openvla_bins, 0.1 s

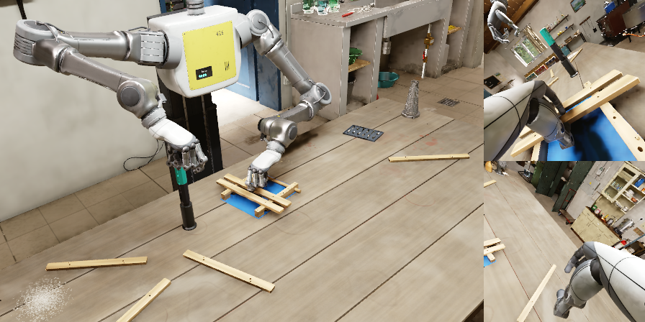R -143 24 1124, 8 86 50, 88 17 -43, 22, tips 15 24 122, 17 78 123, 7 47 81, -11 43 71. L 51 102 1508, -9 94 32, 64 -19 75, 8, tips 17 -34 121, 19 -68 123, 7 -48 67, -11 -46 60. Base. Camera 876, -7 -86 -50

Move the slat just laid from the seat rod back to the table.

128 128 128 128 128 128 54 128 128 128 128 128 128 128 128 128 128 128 128 128 128 128 128 128 128 0 128 128 128 128 128 128 128 128 128 128 128 128 128 128 128
